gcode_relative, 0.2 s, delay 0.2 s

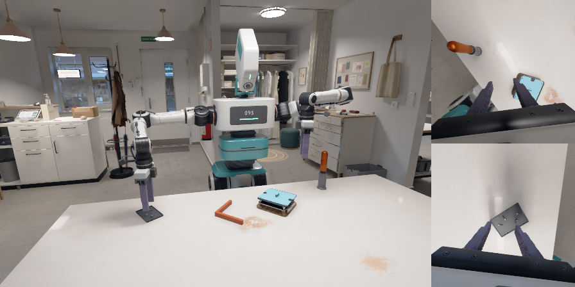R 365 -518 64, 0 0 -100, -98 18 0, 68. L 335 213 221, 1 -1 -100, 92 -39 1, 58. Base. Camera 1289 -387 535, -96 17 -24, 18 98 -2

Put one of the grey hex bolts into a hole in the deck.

T1 G91 G1 X4.0 Y0.2 Z-2.7 A-0.3 B-0.3 C11.4 S59.7
T2 G91 G1 X-13.6 Y33.0 Z6.7 A-0.1 B0.0 C-10.0 S62.3
